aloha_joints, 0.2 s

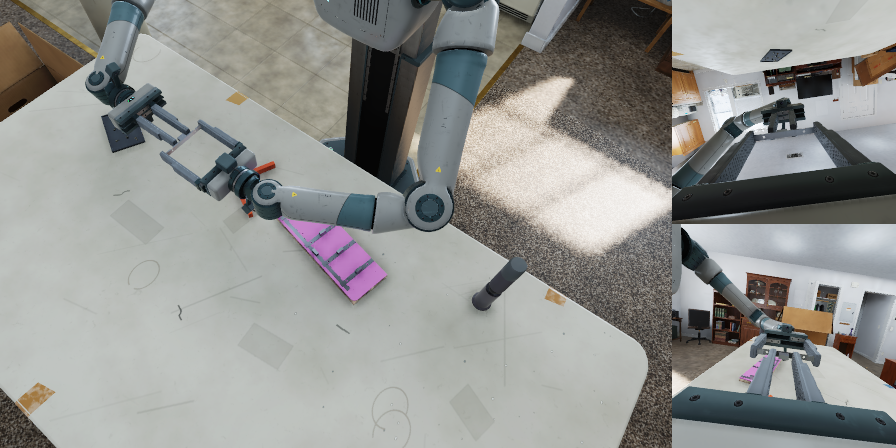R joints 41 54 -60 88 -19 61 -105, 561 -173 229, -1 100 1, 100 1 0, 30. L joints 48 25 -72 92 -36 29 -92, 564 -152 230, 0 -100 0, 100 0 0, 107. Torso joints 762. Base. Camera 890 501 1056, -39 -26 -88, -60 80 3
[0.845, 0.432, -1.259, 1.606, -0.624, 0.499, -1.603, 0.84, 0.711, 0.936, -1.050, 1.532, -0.331, 1.071, -1.827, 0.23, 0.762, 0.000, 0.000, 0.000]

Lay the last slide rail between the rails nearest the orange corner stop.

[0.844, 0.432, -1.259, 1.605, -0.624, 0.499, -1.604, 0.75, 0.711, 0.935, -1.050, 1.530, -0.330, 1.073, -1.828, 0.00, 0.762, 0.000, 0.000, 0.000]
